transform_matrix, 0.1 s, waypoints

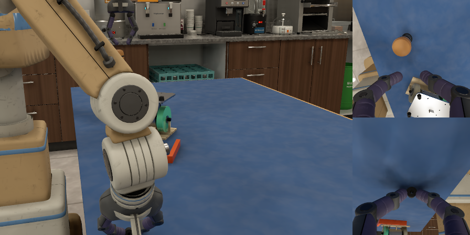R 245 -467 777, 4 60 -80, -100 8 1, 11, tips 0 -14 146, 0 14 146. L 360 348 1030, 1 0 -100, 98 -17 1, 26, tips 0 22 146, 0 -21 147. Base. Camera 167 -1040 1139, 26 93 -27, 96 -27 0
right matrix: -0.068 -0.997 0.040 0.245 -0.796 0.079 0.600 -0.467 -0.601 0.009 -0.799 0.777; gripper: 0.011; thumb: 0.000 -0.014 0.146; index: 0.000 0.014 0.146
left matrix: 0.174 0.985 0.006 0.360 0.985 -0.174 0.002 0.348 0.003 0.005 -1.000 1.030; gripper: 0.026; thumb: 0.000 0.022 0.146; index: 0.000 -0.021 0.147
base: 0.000 0.000 0.000

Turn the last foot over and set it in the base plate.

right matrix: -0.064 -0.997 0.046 0.245 -0.760 0.079 0.645 -0.467 -0.646 0.007 -0.763 0.773; gripper: 0.000; thumb: 0.000 -0.011 0.145; index: 0.000 0.011 0.145
left matrix: 0.172 0.985 0.008 0.360 0.985 -0.172 0.004 0.349 0.006 0.007 -1.000 1.030; gripper: 0.027
base: 0.000 0.000 0.001
